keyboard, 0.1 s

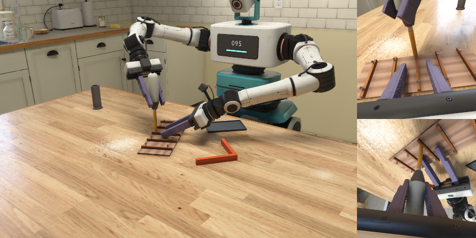R -91 378 1178, 32 70 -63, 89 0 46, 35. L -59 492 1183, -86 47 19, 22 0 97, 48. Base. Camera 1275, -1 35 94, 100 3 0

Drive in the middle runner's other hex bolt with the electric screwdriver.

R> x35
